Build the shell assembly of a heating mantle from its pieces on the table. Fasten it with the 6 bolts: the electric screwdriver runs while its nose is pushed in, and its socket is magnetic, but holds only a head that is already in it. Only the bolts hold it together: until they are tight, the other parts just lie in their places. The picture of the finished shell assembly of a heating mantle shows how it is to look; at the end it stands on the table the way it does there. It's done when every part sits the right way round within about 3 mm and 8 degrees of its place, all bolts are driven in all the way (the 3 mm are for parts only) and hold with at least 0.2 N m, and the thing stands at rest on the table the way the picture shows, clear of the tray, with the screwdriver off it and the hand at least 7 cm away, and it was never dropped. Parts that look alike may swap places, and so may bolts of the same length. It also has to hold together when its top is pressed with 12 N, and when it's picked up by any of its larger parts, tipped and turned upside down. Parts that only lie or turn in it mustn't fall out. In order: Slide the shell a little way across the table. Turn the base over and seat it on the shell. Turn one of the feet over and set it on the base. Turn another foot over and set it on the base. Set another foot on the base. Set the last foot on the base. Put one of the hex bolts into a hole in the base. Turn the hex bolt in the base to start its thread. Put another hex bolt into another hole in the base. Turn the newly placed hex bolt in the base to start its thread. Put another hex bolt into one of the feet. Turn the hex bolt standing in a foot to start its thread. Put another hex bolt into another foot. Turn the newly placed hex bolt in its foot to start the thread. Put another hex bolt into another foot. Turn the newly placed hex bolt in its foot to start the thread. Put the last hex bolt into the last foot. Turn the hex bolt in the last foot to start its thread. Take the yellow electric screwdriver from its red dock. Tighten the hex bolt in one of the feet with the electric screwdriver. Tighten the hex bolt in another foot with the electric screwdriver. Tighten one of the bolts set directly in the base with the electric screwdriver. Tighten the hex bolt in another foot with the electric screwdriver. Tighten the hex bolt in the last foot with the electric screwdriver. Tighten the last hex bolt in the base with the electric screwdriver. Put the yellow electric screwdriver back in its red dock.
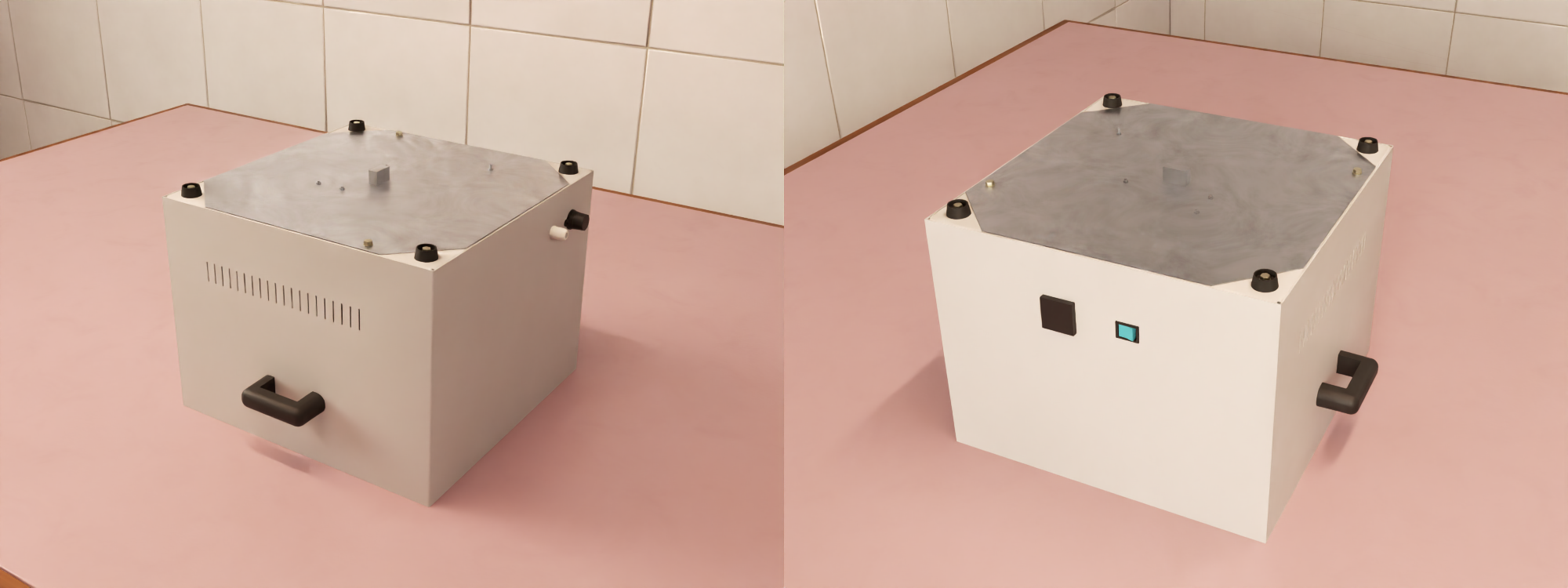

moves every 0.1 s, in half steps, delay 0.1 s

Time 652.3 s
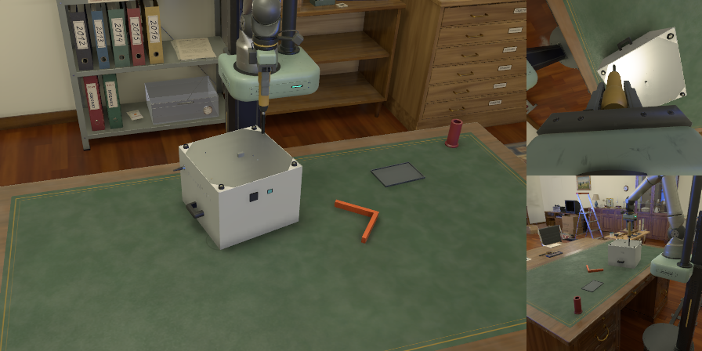C534 R505678619501600499512499401034e506575698

R500510500
hold
hold
hold
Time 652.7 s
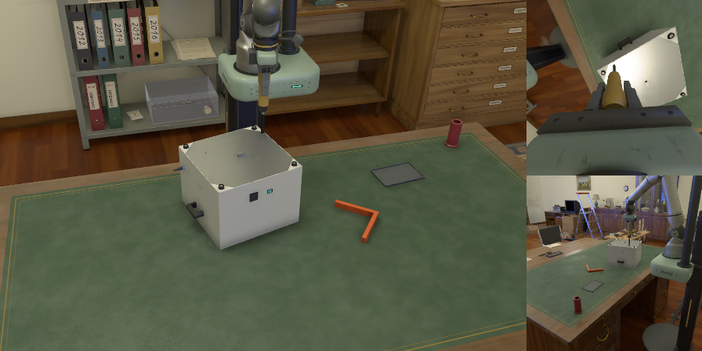C534 R505678619500600500512500401034e506575698

R501510502
hold
hold
hold
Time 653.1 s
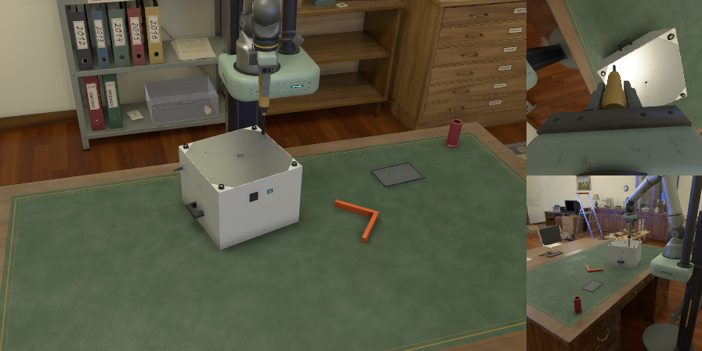C534 R505679619501600499512499401034e506575698

R500508500
hold
R500508500
hold
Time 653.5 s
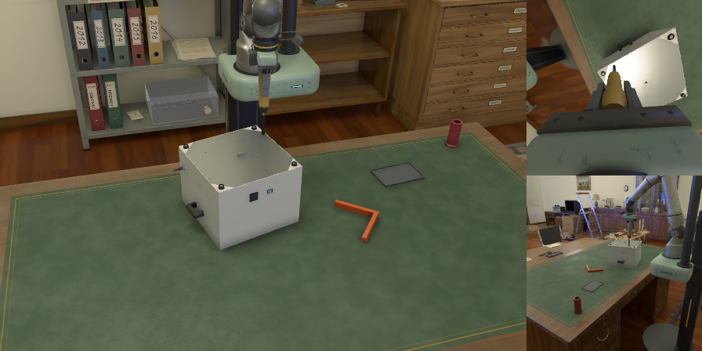C534 R505679619501600499512499401034e506575698

R501510502
hold
hold
hold
